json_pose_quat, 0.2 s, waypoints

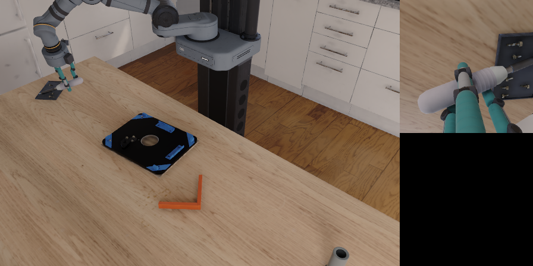R 516 -385 809, -18 -11 -98, 96 -22 -15, 45. Base. Camera 1132 963 1651, -57 -52 -64, -67 74 0
{"arm": {"position": [0.516, -0.385, 0.809], "rotation": [0.011, -0.775, -0.623, 0.105], "gripper": 0.045}, "base": [0.000, 0.000, 0.000]}

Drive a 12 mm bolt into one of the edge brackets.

{"arm": {"position": [0.513, -0.382, 0.810], "rotation": [0.012, -0.776, -0.622, 0.105], "gripper": 0.030}}
